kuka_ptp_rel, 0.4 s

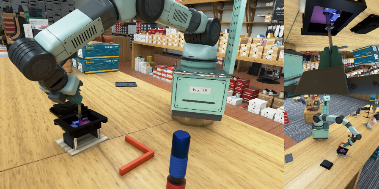R joints -57 72 -10 50 -18 96 -34, 391 326 164, -1 -74 -67, 100 -1 0, 5. Camera 81 870 389, 17 -93 -32, -98 -19 4

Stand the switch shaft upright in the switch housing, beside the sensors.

PTP_REL {A1 0.19, A2 0.47, A3 -0.02, A4 -0.83, A5 -0.05, A6 0.27, A7 -0.23}
GRIP(0.0)
